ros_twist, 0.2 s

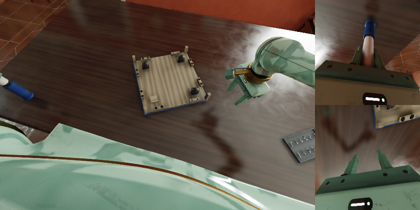R 479 -192 862, 1 0 -100, 86 52 1, 54. L 268 694 924, 31 1 -95, 0 100 0, 30. Base. Camera 136 18 1323, 42 13 -90, 29 -96 0

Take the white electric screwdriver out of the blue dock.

right_twist: {linear: {x: 0.000, y: 0.000, z: 0.000}, angular: {x: 0.00, y: 0.00, z: 0.00}}
right_gripper: {position: 0.054}
left_twist: {linear: {x: 0.004, y: 0.002, z: 0.035}, angular: {x: 0.00, y: 0.00, z: 0.00}}
left_gripper: {position: 0.000}
cmd_vel: {linear: {x: 0.000, y: 0.000}, angular: {z: 0.00}}
